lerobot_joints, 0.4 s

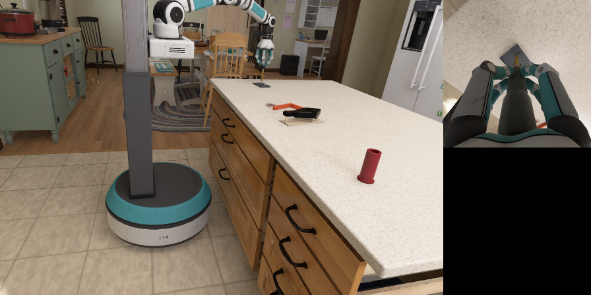R joints -28 65 47 -1 68 112, 702 346 903, 1 -1 -100, 11 -99 1, 23, tips 0 -23 146, 21 -6 146, 11 14 146, -10 14 146, -18 -6 146. Torso joints 695. Base. Camera -65 -1516 1184, 25 88 -41, 97 -24 6
{"j1.pos": -28.4, "j2.pos": 65.3, "j3.pos": 46.9, "j4.pos": -0.7, "j5.pos": 67.7, "j6.pos": 112.3, "grip.pos": 14, "thumb_x.pos": 0.0, "thumb_y.pos": -23.1, "thumb_z.pos": 145.7, "index_x.pos": 21.2, "index_y.pos": -6.4, "index_z.pos": 146.2, "middle_x.pos": 10.8, "middle_y.pos": 14.4, "middle_z.pos": 145.9, "ring_x.pos": -9.7, "ring_y.pos": 13.6, "ring_z.pos": 146.2, "little_x.pos": -18.3, "little_y.pos": -5.8, "little_z.pos": 146.0, "t1.pos": 695.0, "forward.pos": 0.0, "left.pos": 0.0, "turn_left.pos": 0.0}

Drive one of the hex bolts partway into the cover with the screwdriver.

{"j1.pos": -30.1, "j2.pos": 64.5, "j3.pos": 48.3, "j4.pos": -5.4, "j5.pos": 67.4, "j6.pos": 107.8, "grip.pos": 5, "thumb_x.pos": 2.0, "thumb_y.pos": 4.9, "thumb_z.pos": 127.6, "index_x.pos": -21.8, "index_y.pos": 5.5, "index_z.pos": 107.2, "middle_x.pos": -14.1, "middle_y.pos": -20.4, "middle_z.pos": 109.5, "ring_x.pos": 12.4, "ring_y.pos": -16.4, "ring_z.pos": 115.2, "little_x.pos": 23.7, "little_y.pos": 7.3, "little_z.pos": 107.0, "t1.pos": 695.1, "forward.pos": 0.0, "left.pos": 0.1, "turn_left.pos": 0.0}
